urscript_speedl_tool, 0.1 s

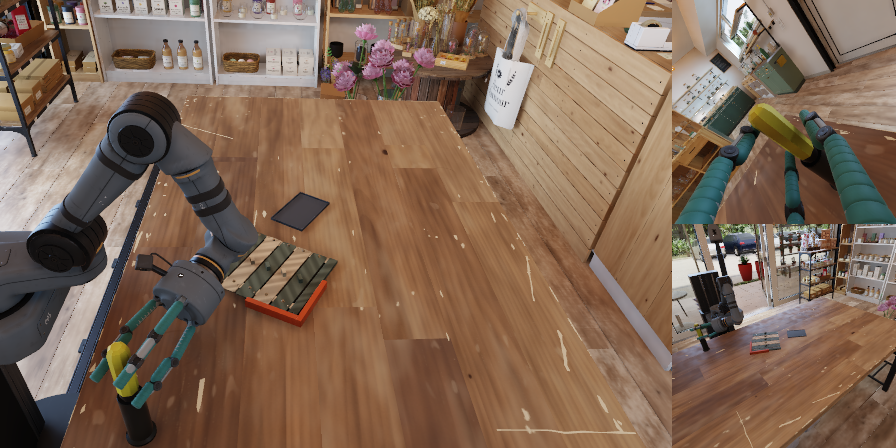R -271 646 451, -41 25 -88, -91 0 42, 66. Base. Camera 802, 4 60 80, 100 -6 0

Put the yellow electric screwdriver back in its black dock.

speedl(in_tool([0.000, 0.000, 0.000, 0.00, 0.00, 0.00]), a=5)
rq_move(124)
set_base([0.000, 0.000, 0.00])
